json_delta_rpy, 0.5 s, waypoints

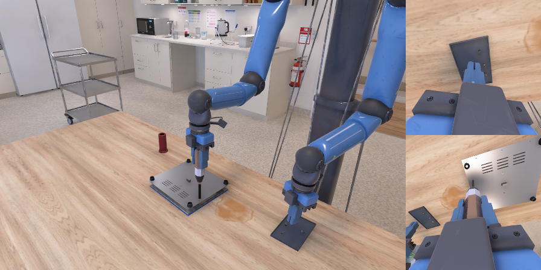R 532 -124 190, 0 -1 -100, 0 -100 1, 33. L 392 178 70, 4 -5 -100, -20 -98 4, 2. Base. Camera 1034 516 694, -56 -70 -44, -78 63 0

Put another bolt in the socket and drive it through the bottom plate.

{"right": {"position": {"x": -1.0, "y": 0.4, "z": 9.9}, "rotation": {"roll": 0.1, "pitch": 0.0, "yaw": 0.0}, "grip": 0.24}, "left": {"position": {"x": 18.6, "y": -55.4, "z": -3.8}, "rotation": {"roll": -11.6, "pitch": 9.0, "yaw": 28.4}, "grip": 0.00}, "base": {"forward": 0.0, "left": -0.1, "turn_left": 0.0}}
